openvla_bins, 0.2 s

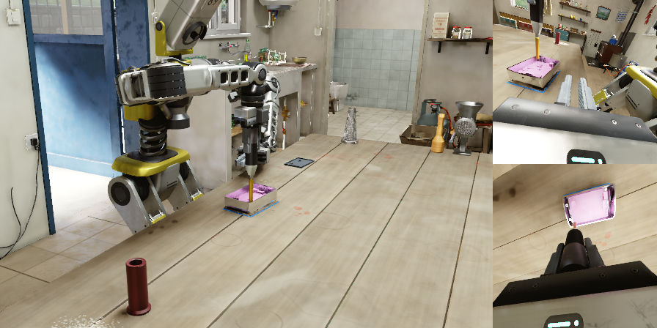R 15 -48 1374, -1 96 29, 58 -23 78, 36. L -19 -4 1644, -46 30 -83, -89 -13 44, 14. Base. Camera 553, 1 -96 -29

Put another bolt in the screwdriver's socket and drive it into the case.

128 130 128 128 128 128 61 128 128 128 128 128 128 33 128 128 128
